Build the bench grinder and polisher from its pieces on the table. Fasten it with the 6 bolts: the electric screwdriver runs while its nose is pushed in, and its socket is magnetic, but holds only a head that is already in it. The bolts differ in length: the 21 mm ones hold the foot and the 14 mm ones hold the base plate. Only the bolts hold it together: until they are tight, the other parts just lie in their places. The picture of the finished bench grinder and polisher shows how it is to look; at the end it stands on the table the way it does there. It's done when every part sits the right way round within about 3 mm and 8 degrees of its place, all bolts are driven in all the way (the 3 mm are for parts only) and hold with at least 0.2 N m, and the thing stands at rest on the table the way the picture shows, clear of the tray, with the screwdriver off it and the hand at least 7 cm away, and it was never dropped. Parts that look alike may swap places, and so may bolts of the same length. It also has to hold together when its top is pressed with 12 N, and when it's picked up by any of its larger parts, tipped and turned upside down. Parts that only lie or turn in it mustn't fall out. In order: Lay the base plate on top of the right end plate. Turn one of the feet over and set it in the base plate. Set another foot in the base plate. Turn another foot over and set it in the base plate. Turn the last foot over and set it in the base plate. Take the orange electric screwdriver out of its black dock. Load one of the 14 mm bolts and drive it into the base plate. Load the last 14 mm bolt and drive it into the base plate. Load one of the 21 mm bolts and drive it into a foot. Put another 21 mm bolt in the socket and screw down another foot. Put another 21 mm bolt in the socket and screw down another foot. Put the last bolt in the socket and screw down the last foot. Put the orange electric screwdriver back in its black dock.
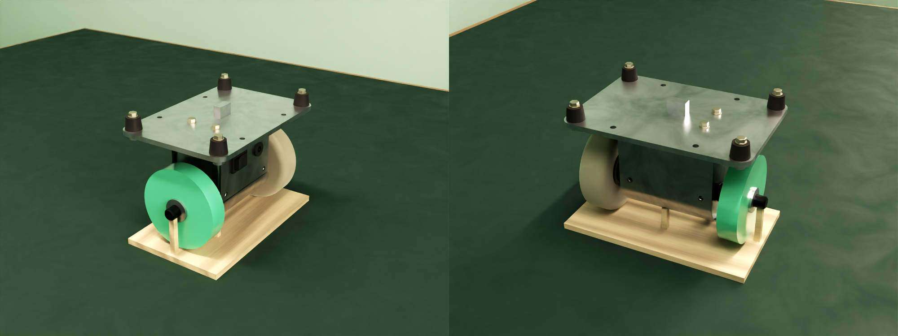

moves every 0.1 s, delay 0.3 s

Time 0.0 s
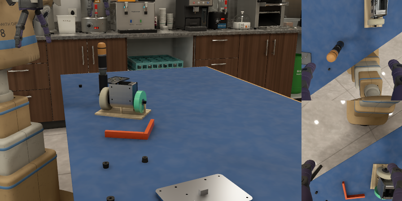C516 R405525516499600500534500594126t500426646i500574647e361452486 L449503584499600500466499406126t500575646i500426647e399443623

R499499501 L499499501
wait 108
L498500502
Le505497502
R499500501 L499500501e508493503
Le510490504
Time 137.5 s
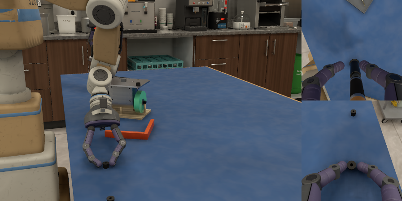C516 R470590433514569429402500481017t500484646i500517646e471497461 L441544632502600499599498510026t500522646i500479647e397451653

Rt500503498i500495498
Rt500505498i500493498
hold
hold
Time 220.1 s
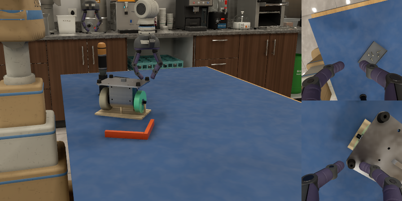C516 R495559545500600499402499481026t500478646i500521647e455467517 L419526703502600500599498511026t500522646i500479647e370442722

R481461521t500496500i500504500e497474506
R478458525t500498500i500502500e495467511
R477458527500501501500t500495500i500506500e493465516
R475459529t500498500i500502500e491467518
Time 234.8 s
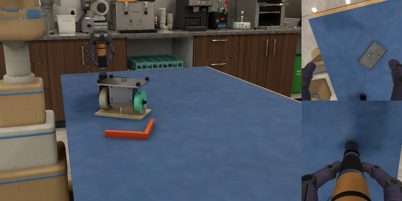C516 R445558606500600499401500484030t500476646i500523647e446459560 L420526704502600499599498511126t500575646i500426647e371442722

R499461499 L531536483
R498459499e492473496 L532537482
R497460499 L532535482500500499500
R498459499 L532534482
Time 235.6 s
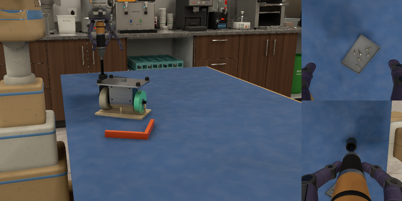C516 R445533606501600499401500484030t500476646i500523647e443443555 L443552693500600499599500511126t500575646i500426647e397457708

R478460492
R478463492e485475490
R481470492
R487480495
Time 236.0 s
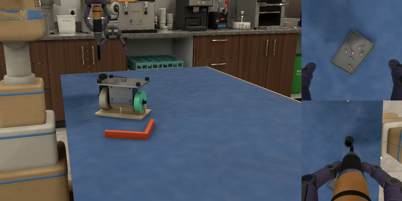C516 R441518604501600499401500484030t500476646i500523647e438432552 L449558690501600499599499511126t500575646i500426647e402461703

R493488497
hold
hold
hold
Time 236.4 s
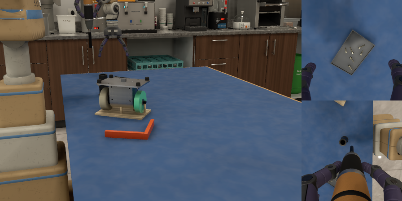C516 R433505602501600499401501484030t500476646i500523647e433424548 L449558690501600499599499511126t500575646i500426647e402461703

hold
hold
hold
hold
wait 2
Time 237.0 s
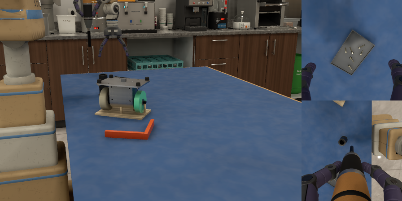C516 R433505602500600499401500484030t500476646i500523647e433423548 L449558690501600499599499511126t500575646i500426647e402461703

hold
hold
hold
hold
hold
hold
hold
hold
Ri500465483
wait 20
L499498498500499500500t500497501i500504502
L499499498500497500500t500493502i500510503
L500502497500490500500t500488504i500519505
L501506497500480500500t500480505i500531505
L502509497500471500500t500483503i500527503
L503510498500467500500t500482501i500527500
L503509498500465500500t500492498i500512498
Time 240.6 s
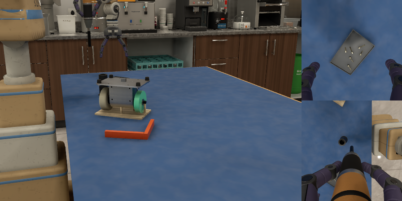C516 R433504602500600499401500484030t500476646i500523647e433423548 L449559690501600499598499517116t500568648i500436650e403462703

L503510497501464500500t500488497i500515495
L503510496501464499500t500492496i500507495
L503509496500464499500t500506496i500480496
L502509497500464500500t500504497i500482498e504512493
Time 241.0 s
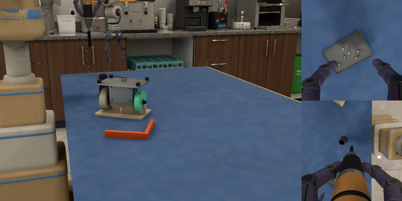C516 R433505602500600499401500484030t500476646i500523647e433423548 L450563689501600499580499560062t500546651i500467652e404468702

Re500500500 L502509496500465500500t500503498i500486498
L502509496500464500500t500496495i500501492
L502508497500464500500t500495493
L502511498500464500500t500492491i500510486
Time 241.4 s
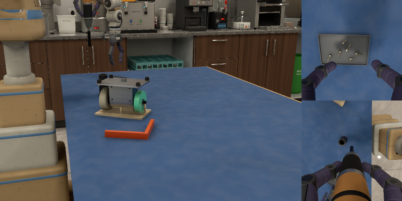C516 R433505602500600499401500484030t500476646i500523647e432424548 L451568688501600501538499592069t500545647i500460647e405474700

L503510498501465499500t500491488i500504493
L503511498501464499500t500491491i500511492
L504511498500464500500t500494495i500504497
L504510498500464500500t500496498i500510497
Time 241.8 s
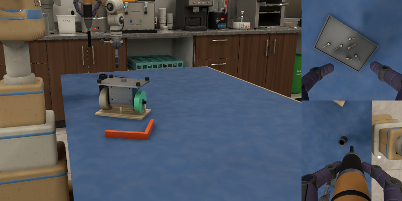C516 R433505602500600499401500484030t500476646i500523647e433423548 L452573687500600501487499599058t500538639i500463638e406479697

L502510497500464500500t500497499i500506499
L501509497500466499500t500495500i500513500
L501509497501468499500t500490500i500511500
L501507498501475500500t500488500i500505500
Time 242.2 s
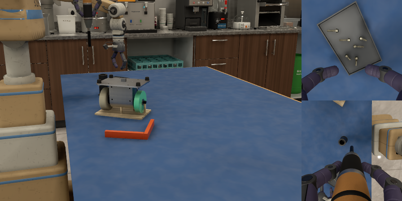C516 R433504602500600499401500484030t500476646i500523647e433423548 L454578685500600501437499578040t500529630i500472631e408486692

L500503498500485500500i500504500
L500499498500494499500t500504499i500504498
Lt500501498i500511495
Lt500494495i500517490
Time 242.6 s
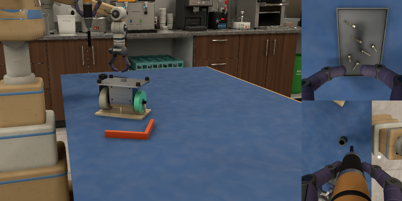C516 R433504602500600499401500484030t500476646i500523647e433423548 L455583684499600502410499543019t500519630i500484631e409491687

Lt500488494i500518489
Lt500491496i500510495
Lt500501504i500488508
Lt500502504
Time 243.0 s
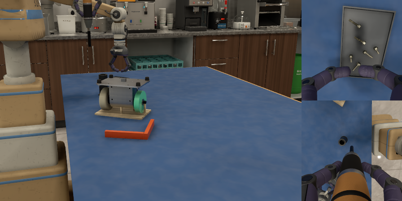C516 R433504602500600499401500484030t500476646i500523647e433423548 L456583684500600501407499538006t500517628i500494626e409491687

hold
hold
hold
Li500499500
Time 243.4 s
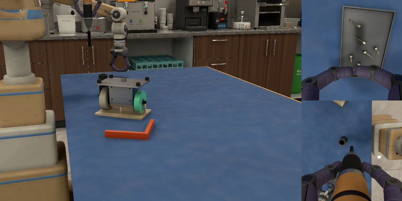C516 R433505602500600499401500484030t500476646i500523647e433423548 L456583684500600501408499538001t500512628i500495627e409491687

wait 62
L497500499
L497502499
L498508499
L498516498500499500500
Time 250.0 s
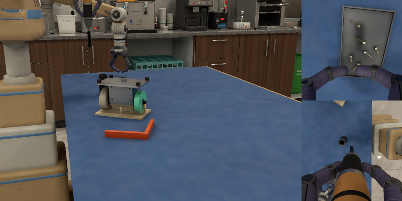C516 R433505602500600499401500484030t500476646i500523647e433423548 L456583684500600501408499538011t500514630i500487631e409491687

L497518497e504514475
L498515498
L498508498e502509481
L498502498
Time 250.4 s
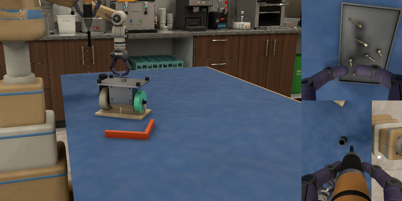C516 R433504602500600499401500484030t500476646i500523647e433423548 L456587684499600501407499538011t500514630i500487631e409494683

L497500499
hold
Li500499501
hold
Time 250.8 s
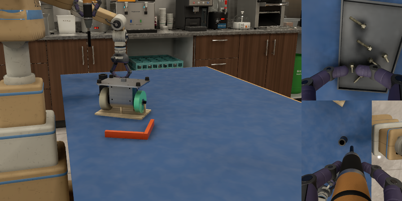C516 R433505602500600499401500484030t500476646i500523647e432423548 L457592683500600501407499538010t500514630i500487630e410497676

hold
Li500498501
Lt500498500i500501501
Lt500495500i500504501
L496498499
Lt500496501i500504501
Lt500496500i500504500
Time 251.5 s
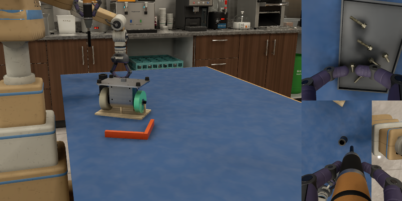C516 R433505602500600499401500484030t500476646i500523647e433423548 L457592683500600501407499537008t500513630i500488630e410498675

Li500504500
Lt500501500i500501500
Lt500499498i500503498
hold
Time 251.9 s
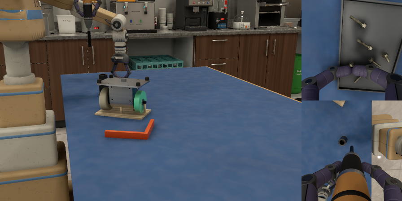C516 R433505602500600499401500484030t500476646i500523647e433423548 L457593683500600501407499537000t500508630i500493631e410498675

Lt500498499
hold
hold
Li500503499
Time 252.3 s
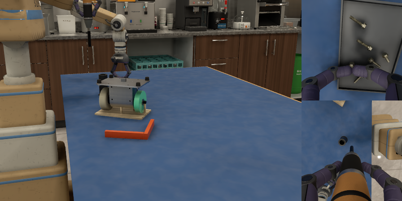C516 R433505602500600499401500484030t500476646i500523647e433423548 L457593683500600501407499537000t500509630i500493630e410498675

hold
L496498499
hold
hold
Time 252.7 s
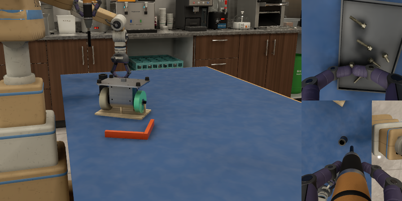C516 R433504602500600499401500484030t500476646i500523647e433423548 L457593683500600501407499537000t500508630i500493630e410498675

hold
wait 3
L496499499500501500500
L495498498500505500500
L493498498500510500500
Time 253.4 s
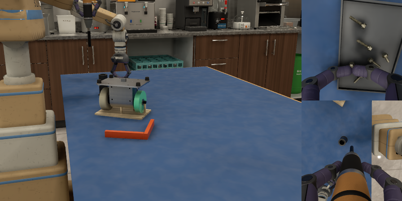C516 R433505602500600499401500484030t500476646i500523647e433423548 L457593683500600501407499537000t500508630i500493630e410498675

L491498499500517500500
L489498500500522500500
L490498500500519500500
L493499500500513500500
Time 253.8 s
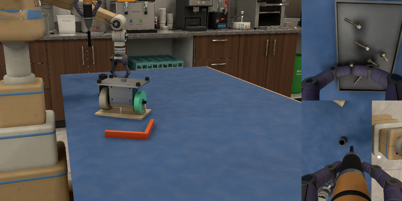C516 R433505602500600499401500484030t500476646i500523647e433423548 L456593683500600501410499544000t500508630i500493630e410497678

L495499500500506500500t500499500i500501500
L497499500500502500500t500501500i500499500
Lt500503500i500497500
Lt500504500i500496500
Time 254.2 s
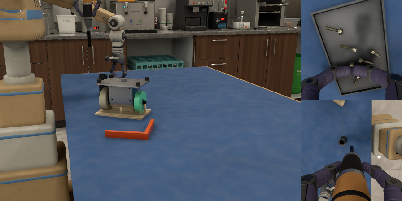C516 R433504602500600499401500484030t500476646i500523647e433423548 L453593684500600502425499566000t500508630i500493630e408495686

L497498499
Lt500502500
Lt500502500
Lt500501500
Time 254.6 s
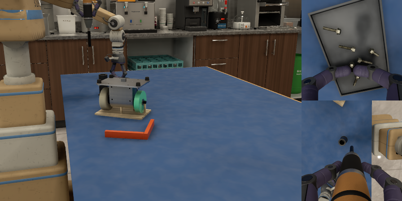C516 R433505602500600499401500484030t500476646i500523647e433423548 L453593684500600502426499567004t500511630i500491630e408496686

L498498498t500499500
L497499498t500499500
L497499498
L497499498
hold
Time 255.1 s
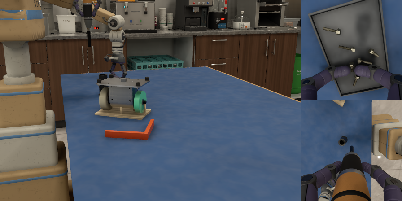C516 R433504602500600499401500484030t500476646i500523647e433423548 L453593684500600502426499567006t500512630i500489630e408495686

L497498498
Lt500500501i500499501
hold
hold
L498499499
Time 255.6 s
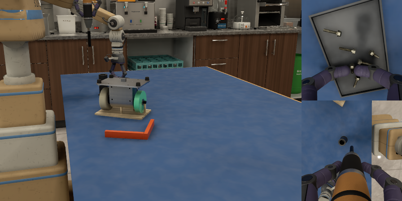C516 R433505602500600499401500484030t500476646i500523647e433423548 L452593684500600501426499567006t500512629i500490630e408496686

hold
hold
Lt500500501i500500501
L498498499t500495500i500504500
Li500505500
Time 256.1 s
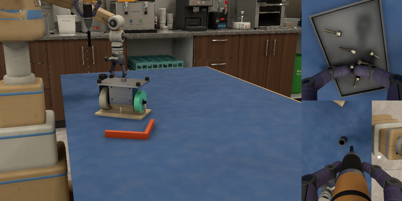C516 R433504602500600499401500484030t500476646i500523647e433423548 L452593684500600502425499567006t500512630i500489630e408496686

Li500505500
Lt500501500i500501500
Lt500499498i500504497
Lt500498498
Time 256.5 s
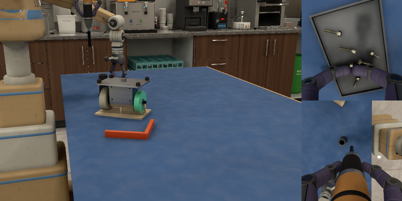C516 R433505602500600499401500484030t500476646i500523647e433423548 L453593684500600501426499567000t500508630i500492631e408495686

Lt500496498i500504497
L498499499i500504498
Li500505497
Lt500496498i500506497
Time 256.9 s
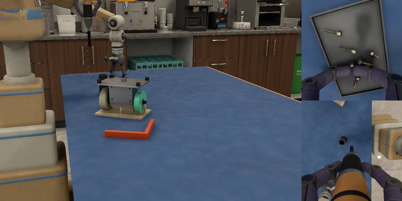C516 R433505602500600499401500484030t500476646i500523647e433423548 L452593684500600501426499567000t500508629i500493630e408495686

Li500507497
Lt500495497i500508496
Li500509495
Lt500494497
